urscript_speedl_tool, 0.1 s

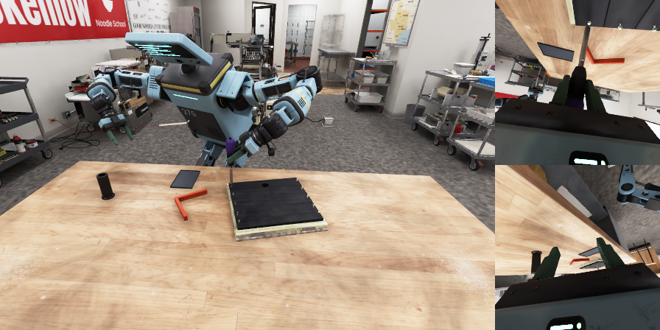R -601 480 1148, 51 79 -35, 56 0 83, 70. L -59 430 866, -77 64 6, -8 0 -100, 29. Base. Camera 594, 0 47 88, 100 -1 0

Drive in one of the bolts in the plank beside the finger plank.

speedl(in_tool([0.000, 0.000, 0.000, 0.00, 0.00, 0.00]), a=5) # right
rq_move(93) # right
speedl(in_tool([-0.014, 0.062, -0.039, 0.00, 0.00, 0.00]), a=5) # left
rq_move(255) # left
set_base([0.000, 0.000, 0.00])
